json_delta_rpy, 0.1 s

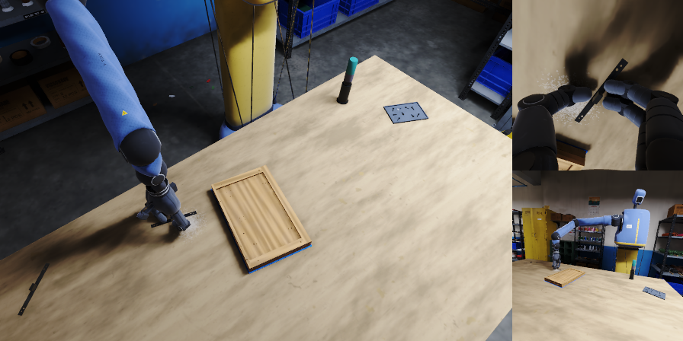R 551 -825 3, 0 0 -100, -97 -24 0, 17, tips 0 -20 159, 15 19 160, -15 19 160. Base. Camera 1110 -936 954, -47 37 -80, 62 79 1

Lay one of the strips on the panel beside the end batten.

{"arm": {"position": {"x": 0.0, "y": 0.1, "z": 0.7}, "grip": 0.07, "thumb": {"thumb_x": 0.0, "thumb_y": 0.9, "thumb_z": -0.6}, "index": {"index_x": 0.0, "index_y": -1.5, "index_z": 0.0}, "middle": {"middle_x": 0.0, "middle_y": -1.5, "middle_z": 0.0}}}
